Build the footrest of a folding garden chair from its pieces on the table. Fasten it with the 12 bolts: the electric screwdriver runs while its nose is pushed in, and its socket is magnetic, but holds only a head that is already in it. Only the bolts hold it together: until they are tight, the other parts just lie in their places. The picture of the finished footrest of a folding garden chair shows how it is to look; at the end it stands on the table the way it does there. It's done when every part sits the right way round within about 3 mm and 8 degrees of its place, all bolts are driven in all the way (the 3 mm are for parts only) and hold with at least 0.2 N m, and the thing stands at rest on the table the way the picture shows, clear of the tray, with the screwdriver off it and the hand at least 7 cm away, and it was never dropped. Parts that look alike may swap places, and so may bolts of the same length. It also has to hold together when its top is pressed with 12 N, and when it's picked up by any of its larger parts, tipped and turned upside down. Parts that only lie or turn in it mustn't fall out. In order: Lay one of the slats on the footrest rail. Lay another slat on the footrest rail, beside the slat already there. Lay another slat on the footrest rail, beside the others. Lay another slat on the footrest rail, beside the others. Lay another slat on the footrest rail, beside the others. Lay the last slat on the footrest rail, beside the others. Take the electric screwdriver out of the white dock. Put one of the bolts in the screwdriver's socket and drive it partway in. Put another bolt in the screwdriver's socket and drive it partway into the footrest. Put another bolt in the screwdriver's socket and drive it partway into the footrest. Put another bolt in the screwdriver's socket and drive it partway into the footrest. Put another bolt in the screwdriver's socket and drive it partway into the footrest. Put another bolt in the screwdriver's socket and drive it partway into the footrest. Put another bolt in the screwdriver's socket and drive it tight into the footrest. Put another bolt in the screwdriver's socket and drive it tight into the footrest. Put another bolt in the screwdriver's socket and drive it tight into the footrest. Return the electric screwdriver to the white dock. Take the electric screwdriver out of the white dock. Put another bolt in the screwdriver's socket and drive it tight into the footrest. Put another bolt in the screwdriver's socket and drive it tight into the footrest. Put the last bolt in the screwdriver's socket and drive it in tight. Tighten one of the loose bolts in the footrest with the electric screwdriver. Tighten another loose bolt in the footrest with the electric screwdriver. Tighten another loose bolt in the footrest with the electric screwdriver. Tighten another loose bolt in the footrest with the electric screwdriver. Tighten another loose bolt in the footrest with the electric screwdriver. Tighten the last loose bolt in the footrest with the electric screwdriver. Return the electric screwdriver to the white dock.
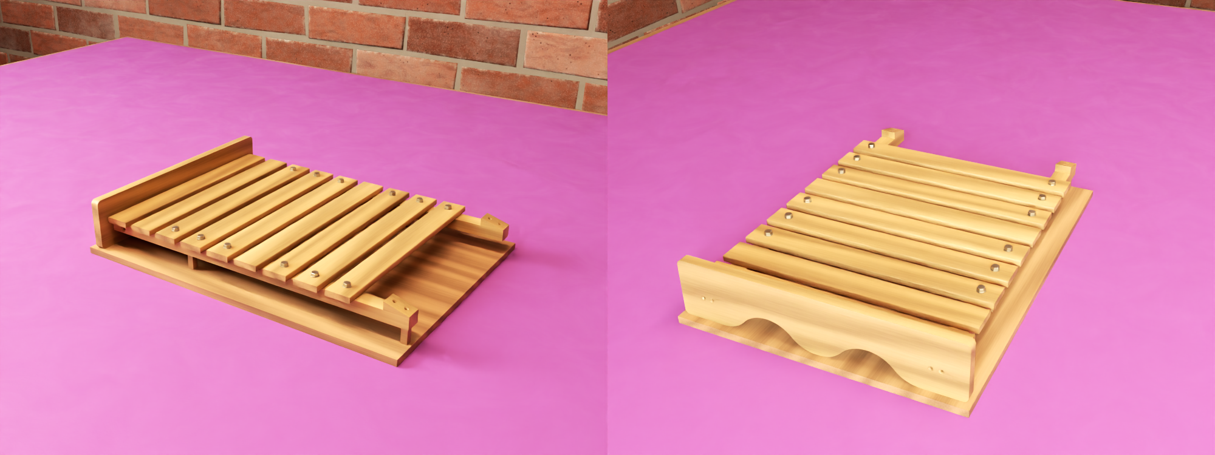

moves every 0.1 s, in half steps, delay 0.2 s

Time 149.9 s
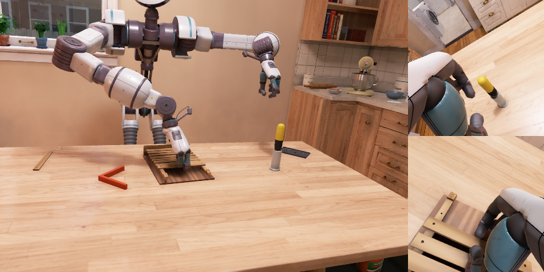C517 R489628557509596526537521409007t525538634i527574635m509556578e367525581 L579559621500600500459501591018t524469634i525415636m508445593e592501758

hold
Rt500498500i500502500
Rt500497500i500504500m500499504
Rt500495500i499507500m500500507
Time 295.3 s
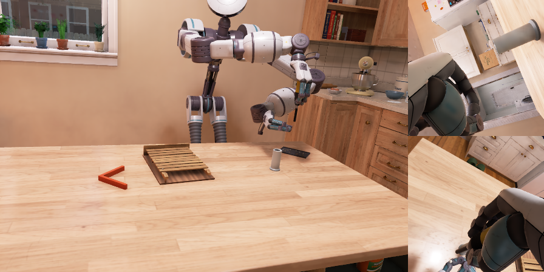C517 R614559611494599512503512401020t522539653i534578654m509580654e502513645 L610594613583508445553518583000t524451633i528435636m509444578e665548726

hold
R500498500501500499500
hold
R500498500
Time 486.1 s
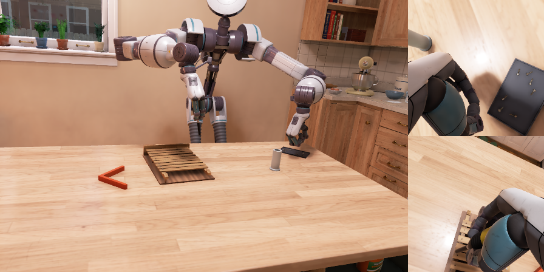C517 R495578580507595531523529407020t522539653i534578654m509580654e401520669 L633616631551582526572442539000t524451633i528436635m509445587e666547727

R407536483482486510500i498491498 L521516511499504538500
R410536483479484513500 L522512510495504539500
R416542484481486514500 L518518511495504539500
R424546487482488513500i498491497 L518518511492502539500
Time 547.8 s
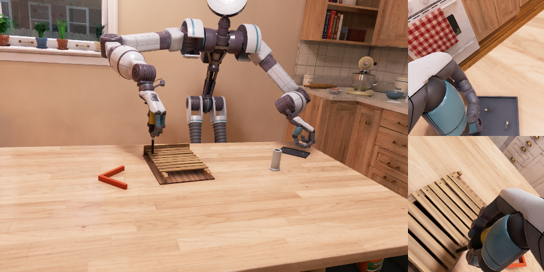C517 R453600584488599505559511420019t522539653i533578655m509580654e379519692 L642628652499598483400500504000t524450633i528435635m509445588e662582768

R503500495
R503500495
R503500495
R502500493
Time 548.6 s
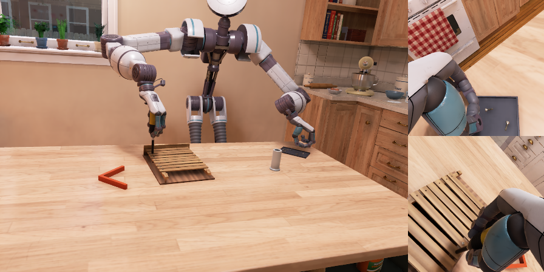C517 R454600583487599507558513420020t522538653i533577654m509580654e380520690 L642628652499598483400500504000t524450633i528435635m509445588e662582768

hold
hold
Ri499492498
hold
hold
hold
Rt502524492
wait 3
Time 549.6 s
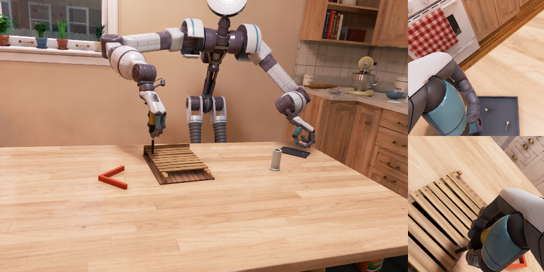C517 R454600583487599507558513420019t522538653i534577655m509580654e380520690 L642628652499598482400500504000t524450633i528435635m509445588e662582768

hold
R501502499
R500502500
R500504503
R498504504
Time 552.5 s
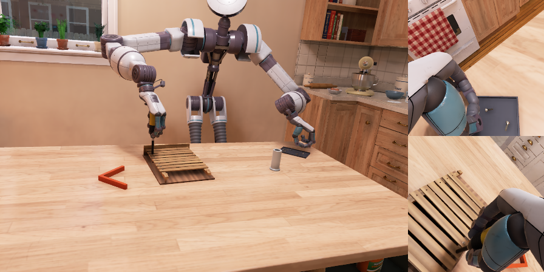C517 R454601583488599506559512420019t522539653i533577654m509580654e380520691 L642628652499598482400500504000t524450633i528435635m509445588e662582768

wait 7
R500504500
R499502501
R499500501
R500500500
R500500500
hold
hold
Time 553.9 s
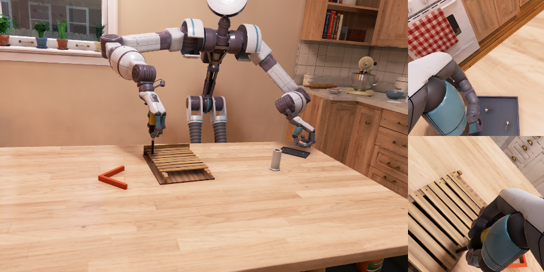C517 R454600583488599506559512420020t522539653i533577654m509580654e380520691 L642628652499598483400500504000t524450633i528435635m509445588e662582768

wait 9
Ri499492498
hold
hold
hold
hold
hold
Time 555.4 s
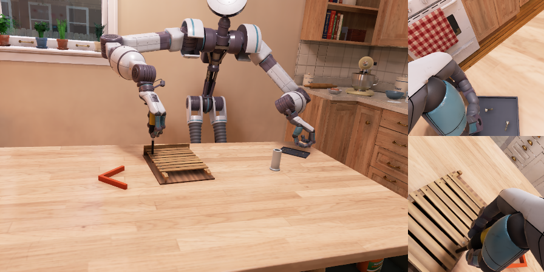C517 R454600584488599506559512420019t522539653i533577655m509580654e379520691 L642628652499598483400500504000t524450633i528435635m509445588e662582768

hold
hold
hold
hold
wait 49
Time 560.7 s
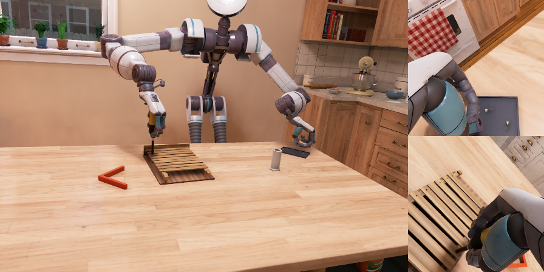C517 R454600584488599506559512420019t522539653i533577655m509580654e379520691 L642628652499598483400500504000t524450633i528435635m509445588e662582768

hold
hold
hold
hold
hold
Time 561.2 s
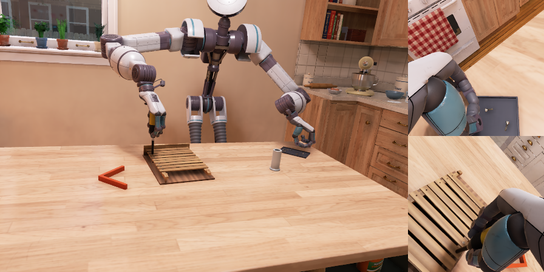C517 R454600584488599506559512420019t522539653i533577655m509580654e379520691 L642628652499598483400500504000t524450633i528435635m509445588e662582768

hold
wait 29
L499502499
L499506493t500501500i500499500m500500501
L498510489t500505500i499495500m499500503
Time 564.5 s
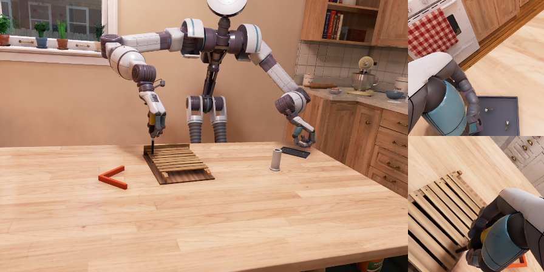C517 R454600584488599506559512420019t522539653i533577655m509580654e379520691 L642628652499598483400500504000t524450633i528435635m509445588e662582768

L498514483t500507500i499492500m499501504
L500518482500498500500m500500503
L500516482m500500502
L498512486
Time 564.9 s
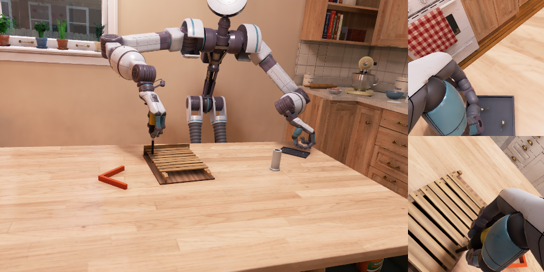C517 R454600584488599506559512420019t522539653i533577655m509580654e379520691 L641630650499598483400500504000t524455633i527429635m508446591e660583765

L498506491m500500501
hold
hold
hold
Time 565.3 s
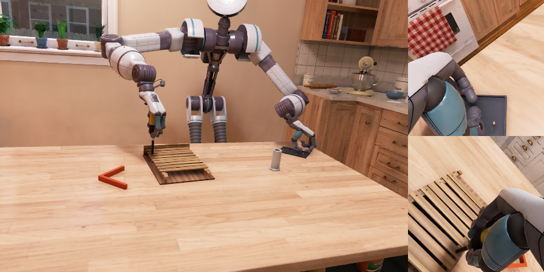C517 R454600584488599506559512420019t522539653i533577655m509580654e379520691 L641632647499598483400500503000t524457633i527427635m509446593e658584764

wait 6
L501504499
L501508499
L500510500
Ri499491497 L499510501
L501510501
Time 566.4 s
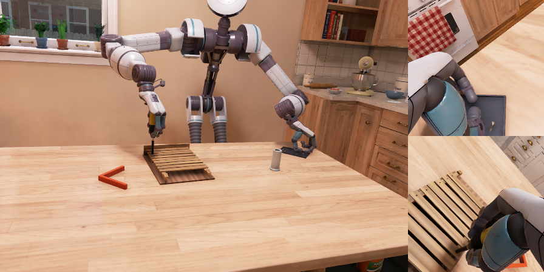C517 R454600584488599506559512420019t522539653i533577655m509580654e379520691 L641634647499598483400500503000t524457633i527427635m509446593e658585764

L501508501
L500506500
hold
hold
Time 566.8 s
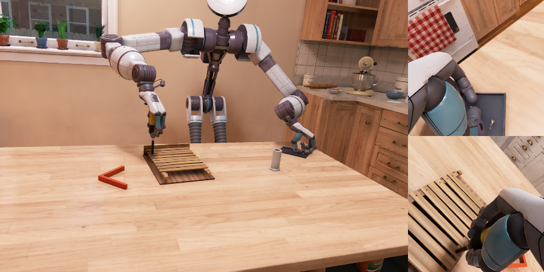C517 R454600583488599506559512420019t522539653i534577654m509580654e379520691 L641635647499598483400500503000t524457633i527427635m509446593e658585764

hold
L500502500
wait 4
Lt500497500i500502500
Lt500495500i500505500
hold
Lt500496500i500505500
Lt500497500i500505500
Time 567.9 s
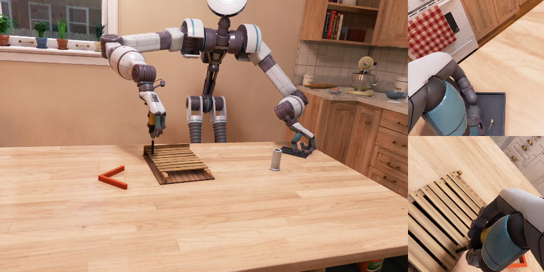C517 R454600584488599506559512420019t522539653i534577654m509580654e379520691 L641635647500598482400500503000t524454633i527429635m509446593e658585764

Lt500497500
Lt500501500i500501500
Lt501498499i501503499m500500499
Ri498492497 Lt501496498i501504498m500501496
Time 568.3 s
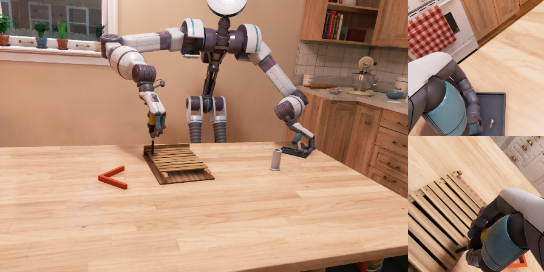C517 R454600584488599506559512420019t522539653i534577654m509580654e379520691 L641635647500598482400500503000t524451633i527433636m509446593e658585764

Li501504498
Lm500500496
Lm500500496
Lm500500496
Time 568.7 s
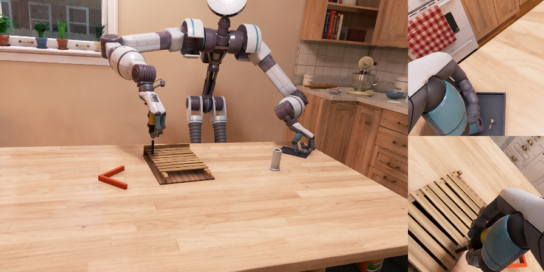C517 R454600584488599506559512420019t522539653i534577654m509580654e379520691 L641635647500598482400500503000t524451633i528435635m509447589e657585764

Lm500500496
Lm500500496
Lm500500496
L500500500m500500496
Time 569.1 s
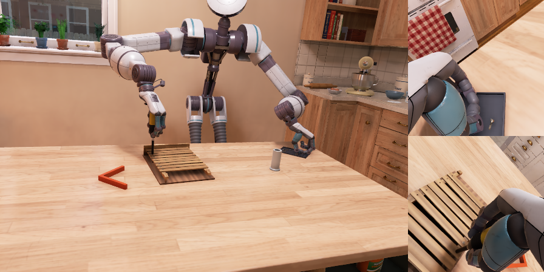C517 R454600584488599506559512420019t522539653i534577654m509580654e379520691 L641635647500598482400500503000t524450633i528435635m509446584e657585764

L501494499m500499497
L501488499
L501482499m500498499
L500484500m500499499e506492495
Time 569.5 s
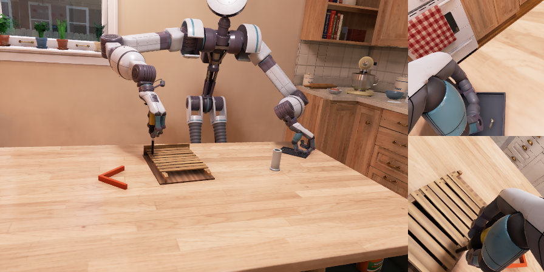C517 R454600584488599506559512420019t522539653i534577654m509580654e379520691 L641635647499598483400500503000t524450633i528435635m509446580e658585764

hold
hold
hold
hold
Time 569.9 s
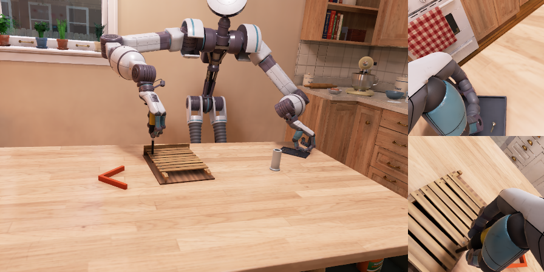C517 R454600584488599506559512420019t522539653i534577654m509580654e379520691 L641632647500598483400500503000t524450633i528435635m509444579e659584764

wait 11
Lt501496498
hold
hold
hold
hold
hold
hold
hold
hold
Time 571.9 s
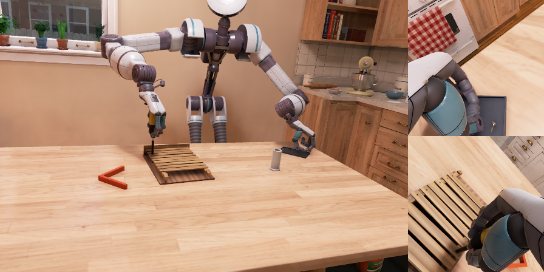C517 R454600584488599506559512420019t522539653i534577654m509580654e379520691 L641632647499598483400500503000t524450633i528435635m509444579e658584764

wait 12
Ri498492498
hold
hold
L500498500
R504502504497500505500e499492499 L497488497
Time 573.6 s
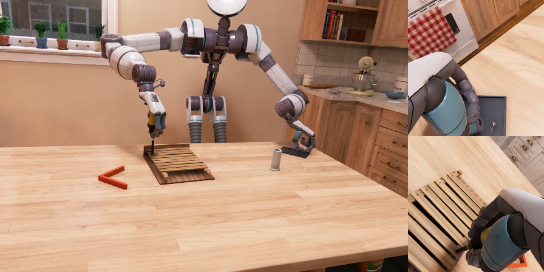C517 R454600584488599506559512420020t522539653i533578654m509580654e379520691 L641632647499598483400500503000t524450633i528435635m509444579e658584764

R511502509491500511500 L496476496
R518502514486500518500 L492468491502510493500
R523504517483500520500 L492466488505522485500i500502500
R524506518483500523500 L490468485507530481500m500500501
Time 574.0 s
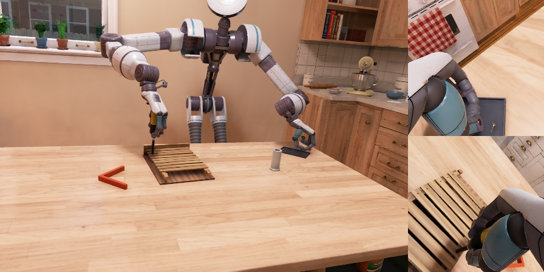C517 R455600585481598501558512419019t522539653i533578655m509580654e379519691 L640628646500598483400501505000t524450633i528435635m509444579e659583762

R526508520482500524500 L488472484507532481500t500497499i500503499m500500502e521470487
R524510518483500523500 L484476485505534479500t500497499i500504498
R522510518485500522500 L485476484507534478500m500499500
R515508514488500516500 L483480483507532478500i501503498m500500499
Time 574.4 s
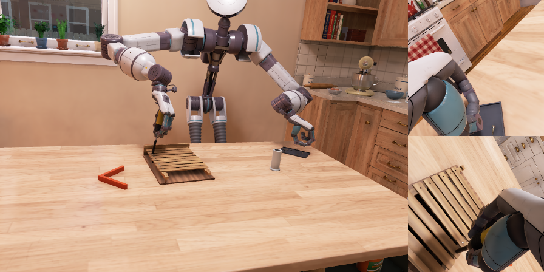C517 R459601588466593490556511418020t522539653i533578655m509580654e380520690 L638622643511598486405515527000t524449632i528435635m509445580e663578759

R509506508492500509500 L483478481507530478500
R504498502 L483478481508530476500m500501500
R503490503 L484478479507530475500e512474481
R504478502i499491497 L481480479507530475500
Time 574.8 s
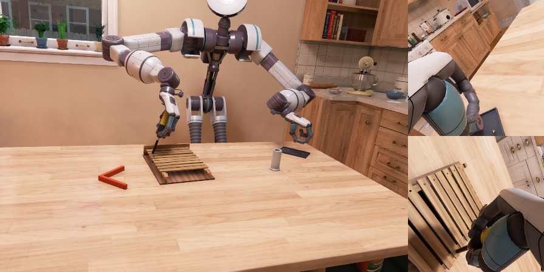C517 R461602589458590484555511417020t522539653i533578655m509580654e382522689 L636618640525596487417528548000t524449632i528436635m509444579e665574756

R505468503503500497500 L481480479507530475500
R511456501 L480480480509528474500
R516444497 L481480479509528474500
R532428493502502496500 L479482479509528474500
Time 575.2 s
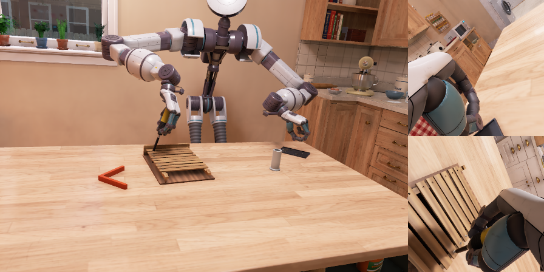C517 R462597590459590485555511417019t522539653i534578654m509580654e381520689 L633613635539591486435539565000t524449632i528436635m509445580e666570751

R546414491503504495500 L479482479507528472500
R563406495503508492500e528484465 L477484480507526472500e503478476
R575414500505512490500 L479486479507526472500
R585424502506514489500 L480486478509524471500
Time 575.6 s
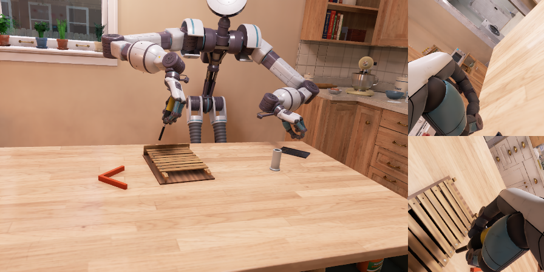C517 R471581588462592488553510416019t522539653i534578654m509580654e384518684 L628609631554582482457545578000t524449632i528436635m509445580e666566747

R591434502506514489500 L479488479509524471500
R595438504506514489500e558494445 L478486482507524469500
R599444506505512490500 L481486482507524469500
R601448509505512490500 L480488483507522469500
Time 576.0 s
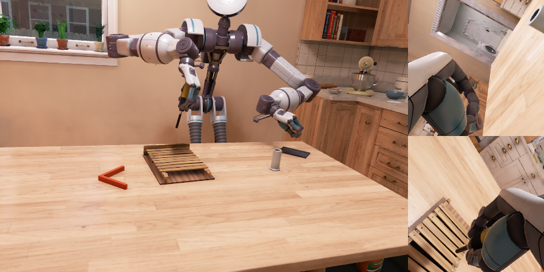C517 R489567589469595495545510411019t522539653i534578654m509580654e394517674 L625606626567570476481547586000t524449632i528436635m509445580e666563742

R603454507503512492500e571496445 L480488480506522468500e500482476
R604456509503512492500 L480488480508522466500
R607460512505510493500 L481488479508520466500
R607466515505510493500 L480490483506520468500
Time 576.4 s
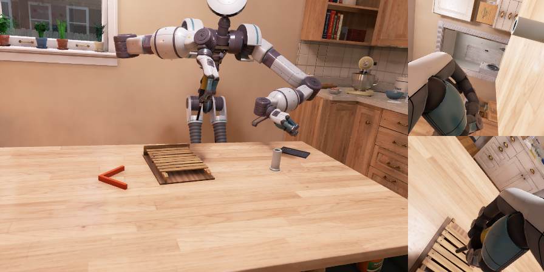C517 R509558590475597500538510408019t522539653i534578654m509580654e408516663 L621603622577555468506545589000t524449632i528436635m509445580e666559738

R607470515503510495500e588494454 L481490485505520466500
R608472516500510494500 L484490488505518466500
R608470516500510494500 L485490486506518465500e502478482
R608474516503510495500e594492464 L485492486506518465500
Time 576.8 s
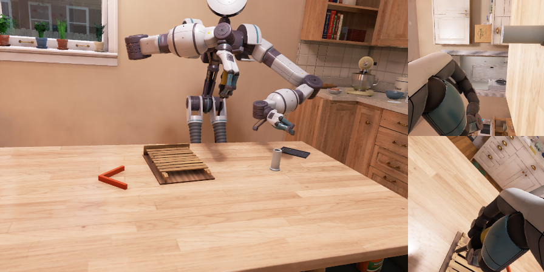C517 R531552593479598504532511406019t522539653i534578654m509580654e426515653 L617600619583537459527537589000t524449632i528436635m509445580e665557735

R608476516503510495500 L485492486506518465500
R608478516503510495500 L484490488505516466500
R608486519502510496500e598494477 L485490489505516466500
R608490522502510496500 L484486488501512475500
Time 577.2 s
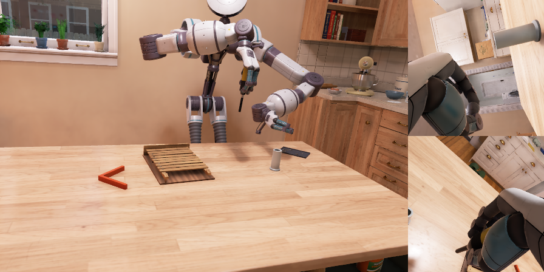C517 R553547596484598508525512404019t522539653i534578654m509580654e446514646 L614597615585517450546525586000t524449632i528436635m509445580e665553731

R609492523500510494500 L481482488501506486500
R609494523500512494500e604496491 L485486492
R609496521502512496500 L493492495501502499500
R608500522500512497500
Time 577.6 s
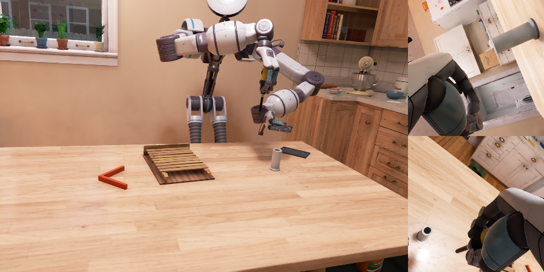C517 R576546600488599510518513403019t522539653i534578654m509580654e466514643 L611594613584507446553518583000t524449632i528436635m509445580e665551729

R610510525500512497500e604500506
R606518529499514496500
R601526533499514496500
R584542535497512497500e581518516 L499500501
